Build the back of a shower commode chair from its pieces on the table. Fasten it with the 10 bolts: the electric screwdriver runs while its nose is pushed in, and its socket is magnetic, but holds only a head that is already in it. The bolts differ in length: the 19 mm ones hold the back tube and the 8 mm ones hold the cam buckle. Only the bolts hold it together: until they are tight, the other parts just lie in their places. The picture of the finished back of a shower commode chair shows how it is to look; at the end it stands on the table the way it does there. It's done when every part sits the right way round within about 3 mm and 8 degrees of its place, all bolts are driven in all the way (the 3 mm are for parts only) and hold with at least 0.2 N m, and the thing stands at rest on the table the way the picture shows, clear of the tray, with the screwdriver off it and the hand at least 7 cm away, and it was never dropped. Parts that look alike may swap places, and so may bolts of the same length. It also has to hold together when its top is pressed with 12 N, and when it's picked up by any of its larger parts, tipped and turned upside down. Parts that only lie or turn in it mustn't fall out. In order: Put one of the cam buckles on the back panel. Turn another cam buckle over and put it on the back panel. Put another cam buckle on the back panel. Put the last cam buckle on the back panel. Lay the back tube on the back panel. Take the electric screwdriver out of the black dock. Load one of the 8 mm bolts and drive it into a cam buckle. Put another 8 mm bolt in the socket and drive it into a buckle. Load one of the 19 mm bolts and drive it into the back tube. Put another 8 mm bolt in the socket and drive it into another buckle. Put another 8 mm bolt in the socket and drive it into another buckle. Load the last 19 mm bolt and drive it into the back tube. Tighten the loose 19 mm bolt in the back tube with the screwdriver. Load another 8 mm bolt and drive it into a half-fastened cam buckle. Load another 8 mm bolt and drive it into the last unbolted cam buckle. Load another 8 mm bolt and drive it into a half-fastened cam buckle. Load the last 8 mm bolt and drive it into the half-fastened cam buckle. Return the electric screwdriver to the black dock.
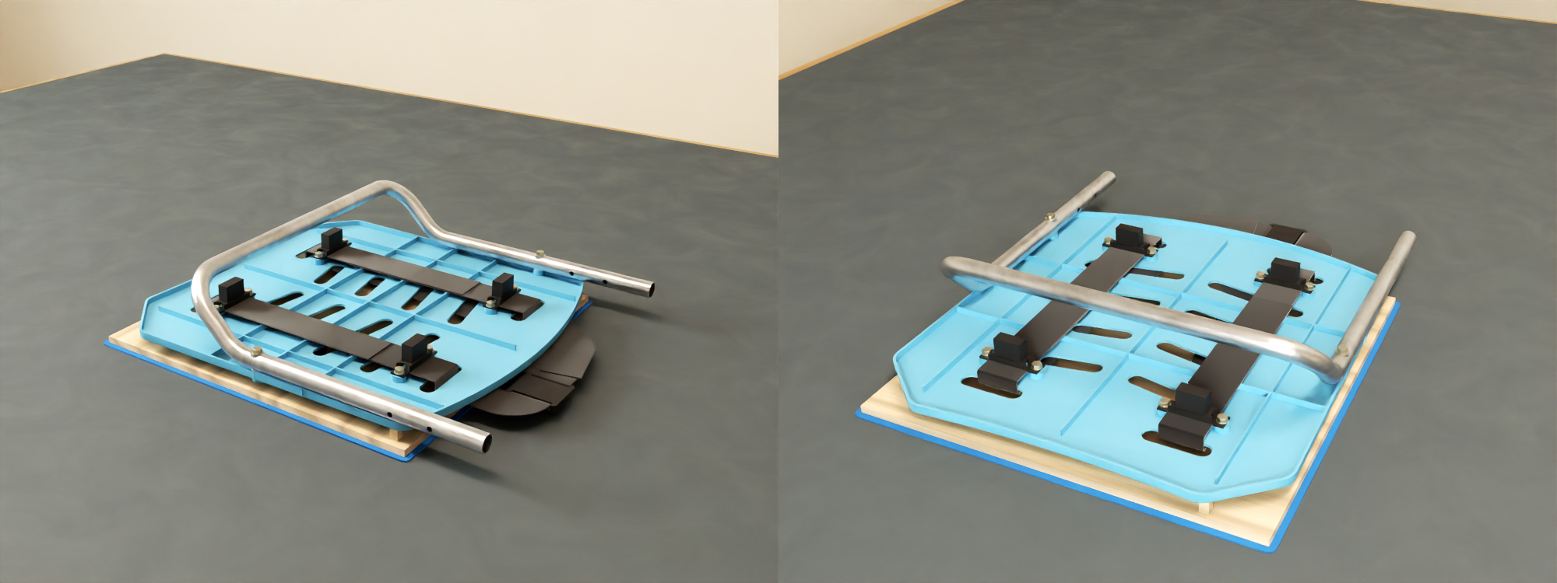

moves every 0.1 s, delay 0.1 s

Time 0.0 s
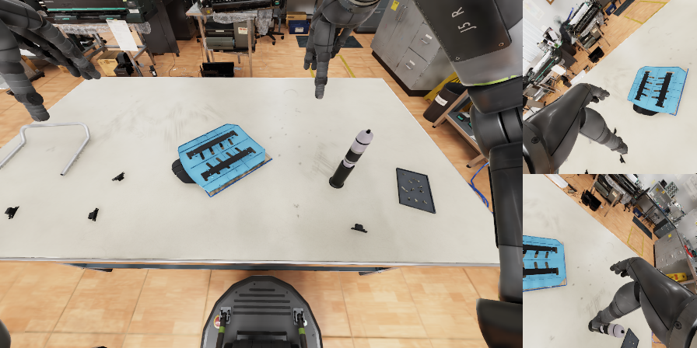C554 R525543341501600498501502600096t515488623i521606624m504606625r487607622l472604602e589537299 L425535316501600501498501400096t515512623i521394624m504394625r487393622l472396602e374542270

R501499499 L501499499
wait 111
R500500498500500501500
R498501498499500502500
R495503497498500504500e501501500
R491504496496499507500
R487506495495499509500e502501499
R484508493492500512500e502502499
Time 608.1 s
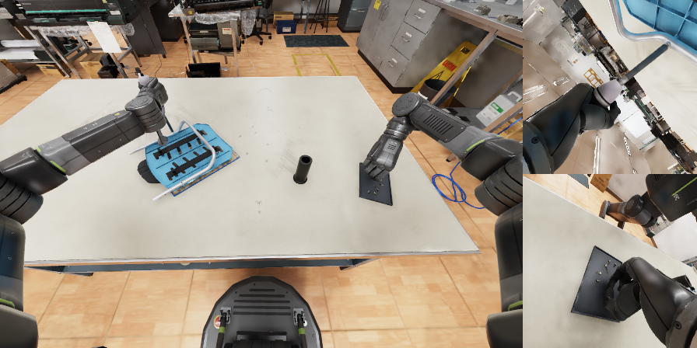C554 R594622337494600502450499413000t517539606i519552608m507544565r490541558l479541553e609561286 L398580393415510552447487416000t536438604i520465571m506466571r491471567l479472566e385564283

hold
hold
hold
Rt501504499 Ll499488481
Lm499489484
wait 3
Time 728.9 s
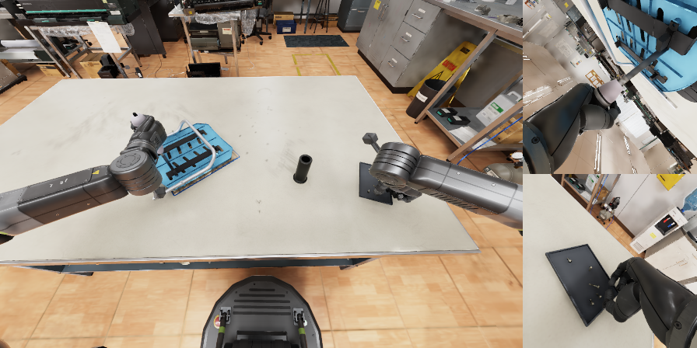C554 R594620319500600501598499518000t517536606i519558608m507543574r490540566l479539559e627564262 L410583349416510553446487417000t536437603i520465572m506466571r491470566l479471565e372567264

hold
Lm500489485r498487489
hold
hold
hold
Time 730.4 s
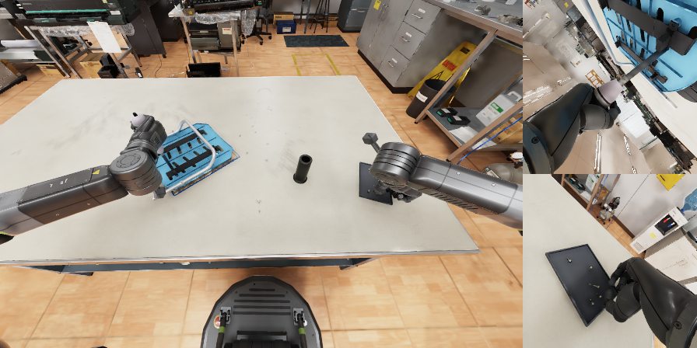C554 R594620319500600501598499518000t517536606i519558608m507543574r490540566l479539559e627564262 L410583349416510553446488417000t536437603i520465572m505466571r491470566l479471565e372567264

Lm500489485
hold
hold
hold
Lr499486489
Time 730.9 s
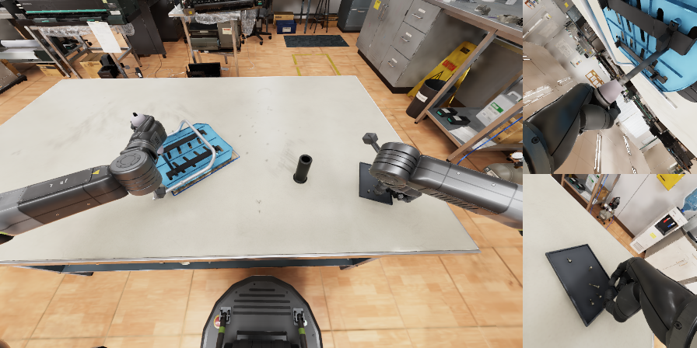C554 R594620319500600501598499518000t517536606i519558608m507543574r490540566l479539559e627564262 L410583349416510553446488417000t536437603i519465572m505466571r491470566l479471565e372567264

hold
Li502490484
hold
Lm501489485
hold
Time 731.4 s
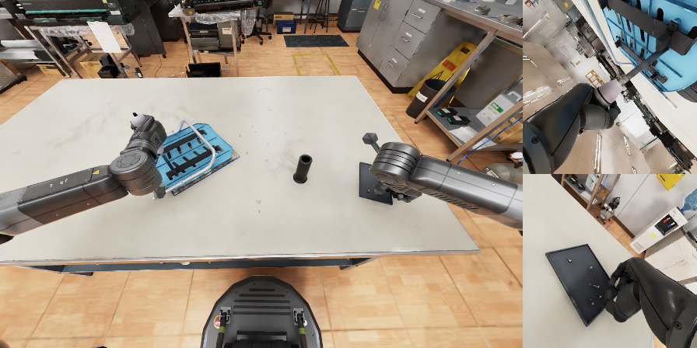C554 R594620319500600501598499518000t517536606i519558608m507543574r490540566l479539559e627564262 L410583349416510553446487417000t536437603i520465572m505466571r491470566l479471565e372567264

hold
hold
Lm500489485
hold
R499499501 Li502490483
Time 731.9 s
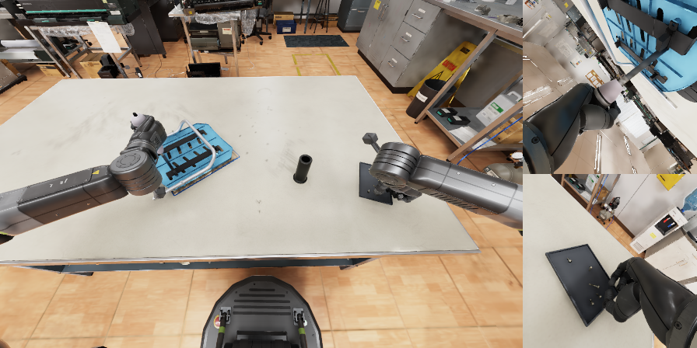C554 R594620319500600501598499518000t517536606i519558608m507543574r490540566l479539559e627564262 L410583349416510553446487417000t536437603i520465572m506466571r491470566l479471565e372567264

R498502507500499500500
R497504513500498500500
R496506516500497500500
R497505515500497500500
R498505509
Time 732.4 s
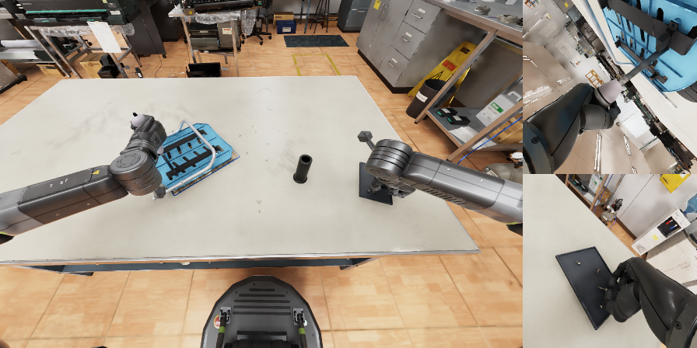C554 R592622323500600501598500521000t517536606i519558608m507543574r490540566l479539559e626565264 L410583349416510553446487417000t536437603i520465572m506466571r491470566l479471565e372567264

R499505503
R500505500
R500504499 Lr498487489
R500503499 Lm499489485
R499502499
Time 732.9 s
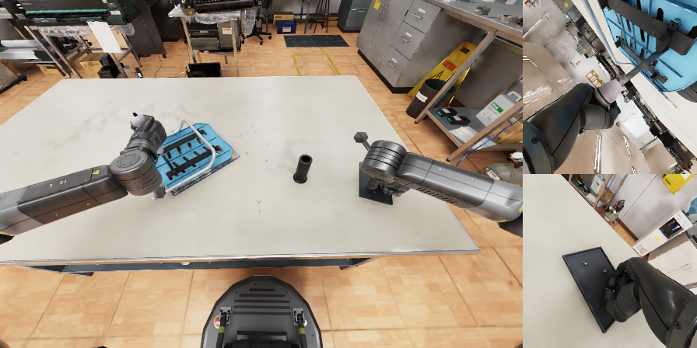C554 R592624325500600501598499522000t517536606i519558608m507543574r490540566l479539559e625567266 L410583349416510553446487417000t536437603i520465572m505466571r491470566l479471565e372567264

hold
R500500499i499500500
Lm500489485
hold
hold
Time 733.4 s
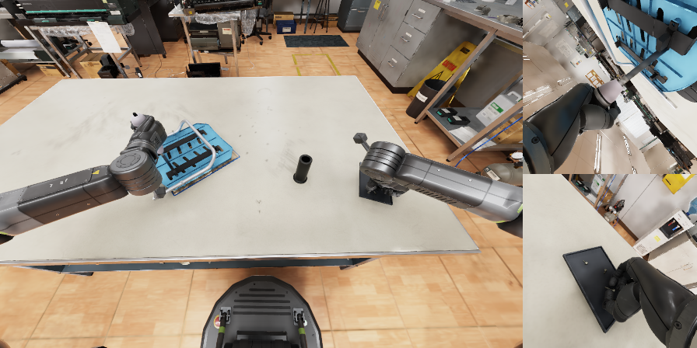C554 R592625325500600501598499522000t517536606i518558607m507543574r490540566l479539559e625567266 L410583349416510553446488417000t536437603i520465572m505466571r491470566l479471565e372567264

hold
Rt500500501
hold
Rt500503501i500497501
Rt500504500i500495500
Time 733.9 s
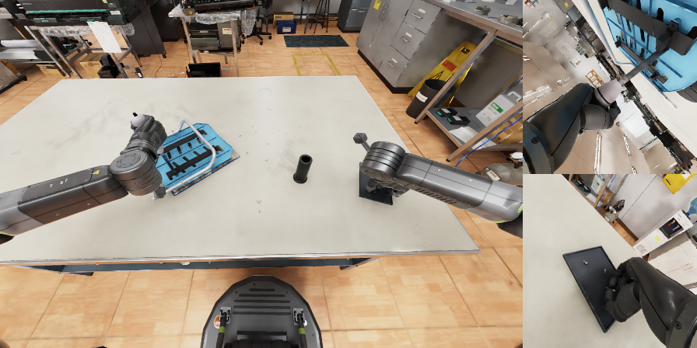C554 R592625325500600501598499522000t517537606i518558608m507543574r490540566l479539559e625567266 L410583349416510553446488417000t536437603i520465572m505466571r491470566l479471565e372567264

hold
Rt500503500i501495500
Rt500503500
R500498499t500500499i500500499
R500496499t500502498i500498498m500500498r500500498l500500499
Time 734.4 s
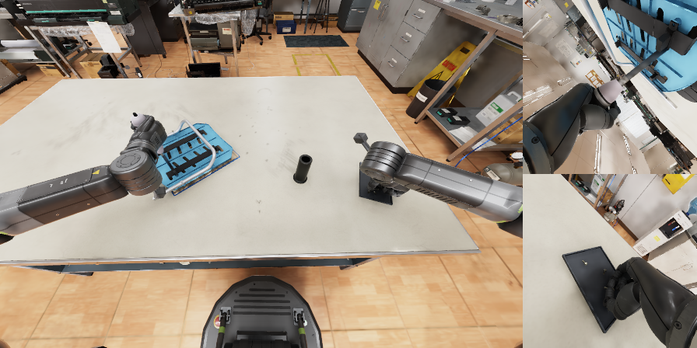C554 R592624325500600501598499522000t517540607i519553608m507543574r490540566l479539559e625567266 L410583349416510553446488417000t536437603i520465572m505466571r491470566l479471565e372567264

R500493499t501502498m500500497r500500497l500500497e501494501 Lm501489485
R500492500t501503499i501497499m500500497r500500497
R500494500m500500497r500500497l501500497 Li501490483
Rm500500497r500500497 Lm500489485
Ri500496498m500500497r500500497l500501498
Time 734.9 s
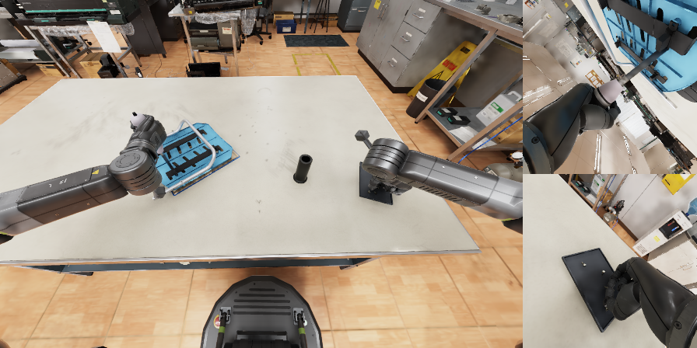C554 R592622325500600501598499522000t518540606i520553608m507543569r490540561l479539555e625565266 L410583349416510553446488417000t536437603i519465572m506466571r491470566l479471565e372567264

R500499499t500503498m500500497r500500497l500501498
Rm500500497r500501498
Rm500501498l500501498
Rr500501499 Li502490483
Rm500501499r499501499
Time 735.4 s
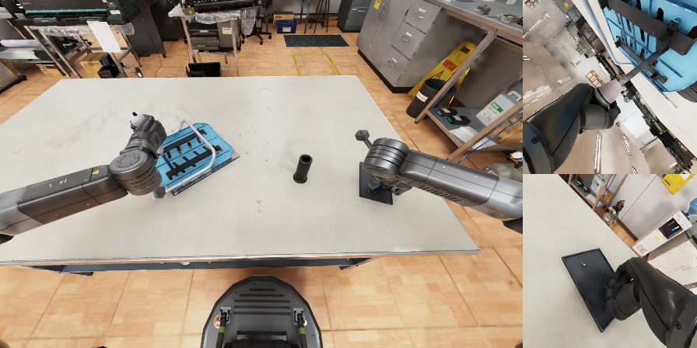C554 R592622325500600501598499522000t518540606i519553608m507544565r490541559l479541553e625565266 L410583349416510553446488417000t536437603i519465572m506466571r491470566l479471565e372567264

hold
Rr500501499
hold
hold
hold
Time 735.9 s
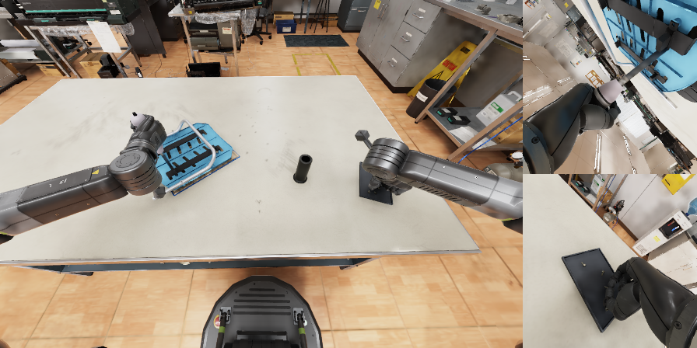C554 R592622325500600501598499522000t518540606i519553608m507545564r490542557l479541552e625565266 L410583349416510553446487417000t536437603i520465572m506466571r491470566l479471565e372567264

hold
hold
hold
hold
hold
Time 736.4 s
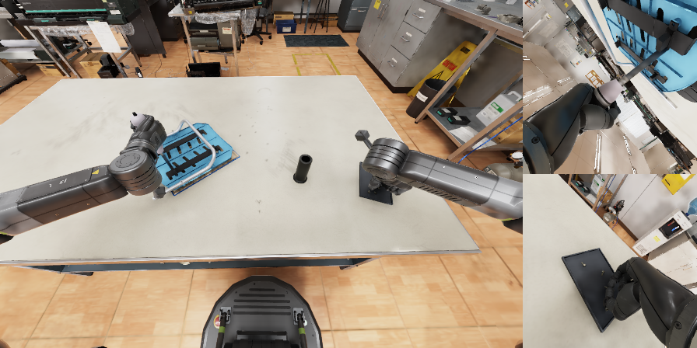C554 R592622325500600501598499522000t518540606i519553608m507545564r490542557l479541552e625565266 L410583349416510553446487417000t536437603i520465572m506466571r491470566l479471565e372567264

Lm499489485
hold
hold
Lm500489485
hold
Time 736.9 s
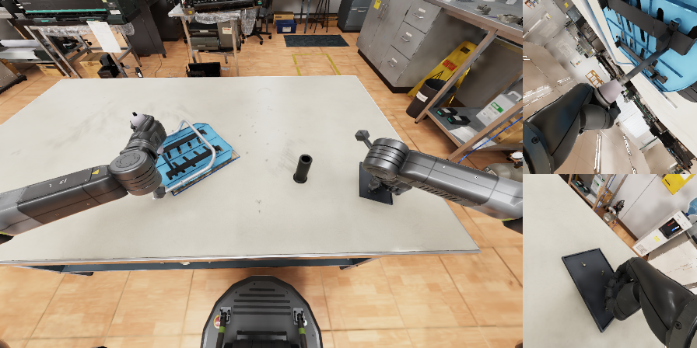C554 R592622325500600501598499522000t518540606i519553608m507545564r490542557l479541552e625565266 L410583349416510553446488417000t536437603i520465572m505466571r491470566l479471565e372567264

hold
hold
hold
hold
R500497499500499500500 L500496499
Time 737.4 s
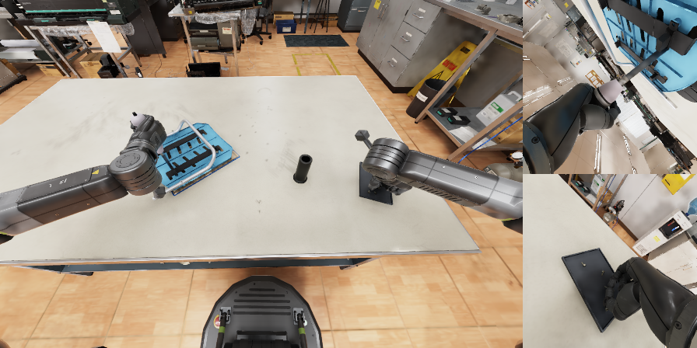C554 R592622325500600501598499522000t518540606i519553608m507545564r490542557l479541552e625565266 L410583349416510553446488417000t536437603i520465572m505466571r491470566l479471565e372567264

R500493499499497500500 L500491499500501499500
R496483504498491499500 L500483499501502499500
R490471511497482497500t500503499 L500473499501503498500
R483461520495474496500 L505470503500505497500
R479457526494470495500 L511470510499507496500
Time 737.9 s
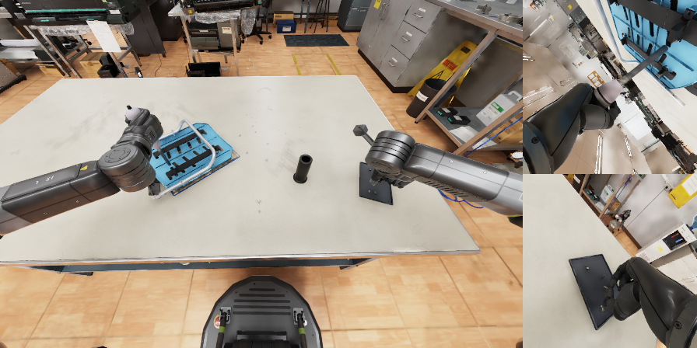C554 R590615327503600498593498537000t518540606i519553608m507545564r490542557l479541552e625563266 L410577349418511556443489418000t536437603i520465572m505466571r491470566l479471565e371565263

R476454530493467495500 L518474517498508495500
R475454530494467495500e489479519 L521480519498508495500r499486489e507492515
R476455529494466494500 L523485519499508495500
R477458527495467494500 L523487517499509495500
R476465524495466493500 L524488515499509495500m501489485
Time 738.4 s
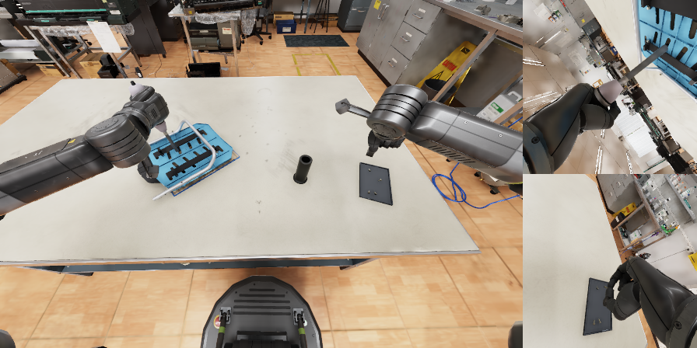C554 R580595341515599491561498579000t518540606i519553608m507545564r490542557l479541552e620555275 L419568358426517565433491426000t536437603i520465572m505466571r492470566l479471565e373562268

R476473521497466493500 L525489513499510495500
R475482517498466492500 L527490511498511494500
R476488513499467492500e496492505 L527491509498511494500m500489485r498486489
R475492511500466492500 L529491506498511494500
R476496510501466492500 L530493503499511494500
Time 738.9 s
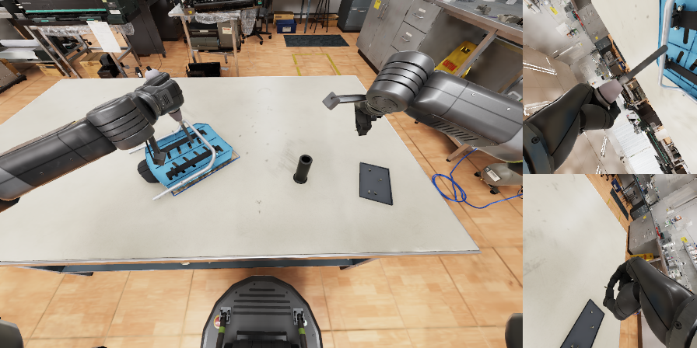C554 R569584350530595499511498599000t518540606i519553608m507545564r490542557l479541552e616549280 L431564364439524576421495439000t536437603i520465572m506466571r491470566l479471565e377561273

R476498509501467492500 L531494500499511494500e505497507
R475499507502467492500 L531496499498511494500
R475499505503466492500 L531497498498511494500
R475501502503466493500i501496497 L530499498498512493500
R475500501504466493500 L531500496498512493500
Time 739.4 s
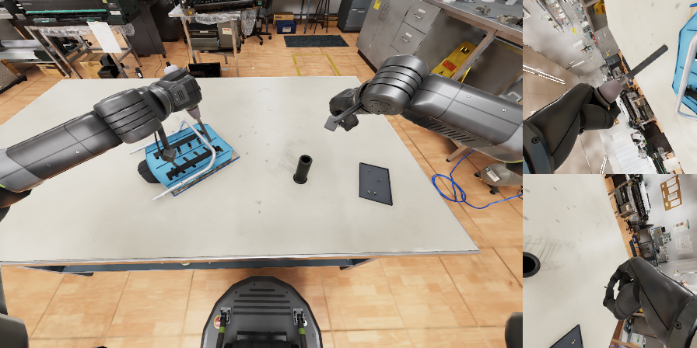C554 R558584355538590520456498590000t518540606i519553608m507545564r490542557l479541552e616549280 L446563365456531584412502453000t536437603i520465572m506466571r491470566l479471565e379561277

R476500499505467494500 L530500495498511494500m499489485
R475499497506466494500e505501495 L530501493498510495500
R476500496507466495500 L530502492498510495500
R475500494507466496500 L529503490498510495500
R475501492507467496500 L528503488499510495500m500489485
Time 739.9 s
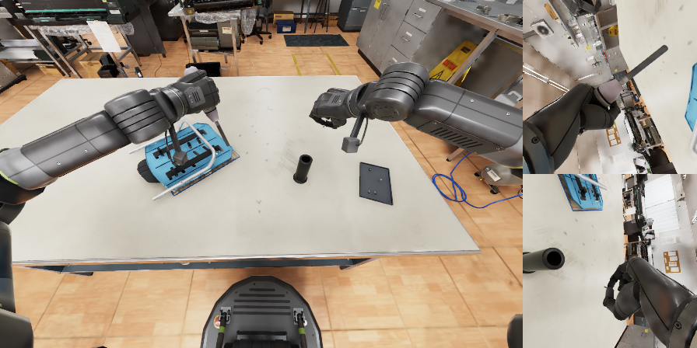C554 R546584356529584547416499554000t518540606i519553608m507545564r490542557l479541552e618550278 L461564363474536590405509469000t536437603i520465572m505466571r491470566l479471565e382562280

R475503489508467497500 L527504486499509495500e505503504
R475505487508466497500 L526504484499508495500r498486489
R474510481508466499500 L526505483498508495500
R472514475508467500500 L526506482498508496500
R470521467508467501500e503514496 L526506482498508496500
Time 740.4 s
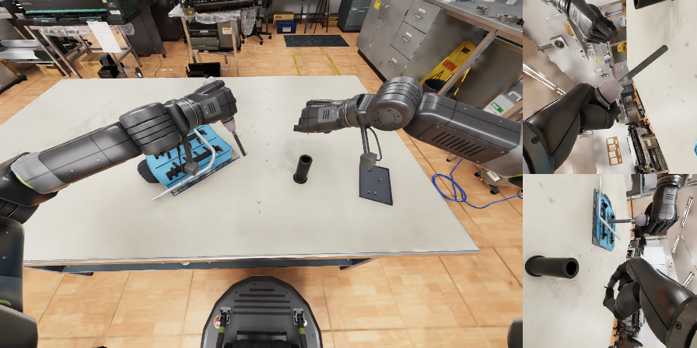C554 R531587350497575566400499497000t518540606i519553608m507545564r490542557l479541552e619554276 L475568356491539592403517484000t536437603i520465572m505466571r491470566l479471565e385566283

R469524463508468502500 L525505481498508496500
R469528460508468503500 L523506482498507497500
R469528460508469503500 L520507484499506497500
R469528460508469503500 L519508485499505498500
R469527461508469503500 L517509486499504498500
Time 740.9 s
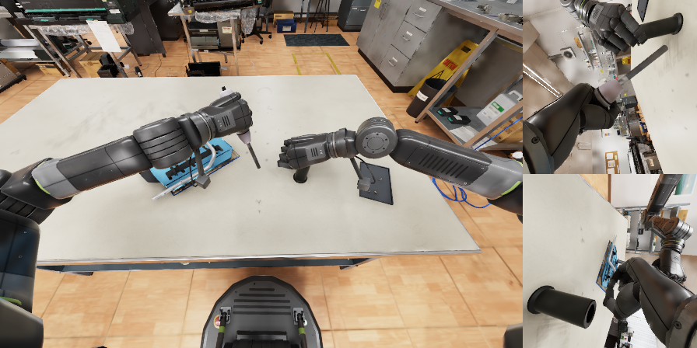C554 R514599332460565565415499448000t518540606i519553608m507545564r490542557l479541552e619564275 L486571348503541591402521494000t536437603i520465572m505466571r491470566l479471565e388570284

R472525465507472503500 L513508489499503498500
R477520471505476503500 L508509492
R484512481504484502500 L505508495
L503507496
R498501497 L502505497
